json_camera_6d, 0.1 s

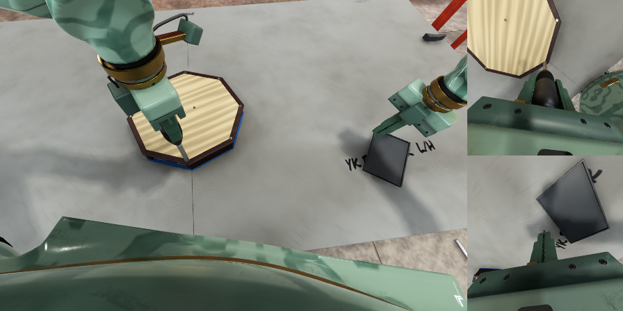R 376 -64 497, -23 39 89, 57 80 -20, 2. L -116 -53 353, 0 43 90, 55 75 -36, 36. Base. Camera 486, 0 -43 -90
{"right": {"position": [0.376, -0.064, 0.497], "rotation": [0.790, -0.464, 0.400, 0.569, 0.797, -0.201], "gripper": 0.002}, "left": {"position": [-0.116, -0.053, 0.353], "rotation": [0.836, -0.495, 0.237, 0.549, 0.755, -0.360], "gripper": 0.036}, "base": [0.000, 0.000, 0.000]}

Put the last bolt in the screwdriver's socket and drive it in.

{"right": {"position": [0.362, -0.065, 0.492], "rotation": [0.929, -0.122, 0.350, 0.240, 0.917, -0.317], "gripper": 0.000}, "left": {"position": [-0.115, -0.051, 0.355], "rotation": [0.837, -0.494, 0.236, 0.547, 0.756, -0.359], "gripper": 0.014}, "base": [0.000, 0.000, 0.000]}
